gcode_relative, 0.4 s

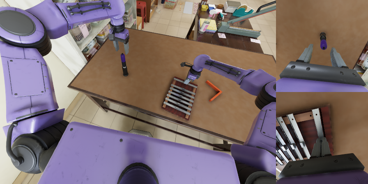R 599 -281 40, 1 0 -100, 96 -29 1, 7. L 605 209 251, 0 0 -100, 25 97 0, 59. Base. Camera 114 12 646, 47 9 -88, 19 -98 0

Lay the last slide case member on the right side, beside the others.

T1 G91 G1 X0.3 Y0.2 Z-0.4 A-0.2 B0.0 C0.0 S18.6
T2 G91 G1 X0.7 Y2.4 Z4.9 A0.0 B0.0 C0.5 S59.5
